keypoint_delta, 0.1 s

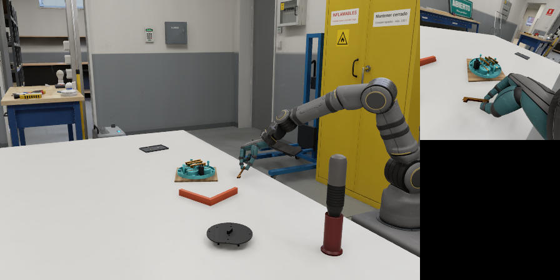R 119 404 1279, -29 87 -41, -80 2 60, 1, tips 13 30 104, 13 48 106, 6 38 54. Base. Camera 448, 0 23 97, 100 1 0

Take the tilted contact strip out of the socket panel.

R499503499498499503506499498t501507498i501493498m500500500 B500500500
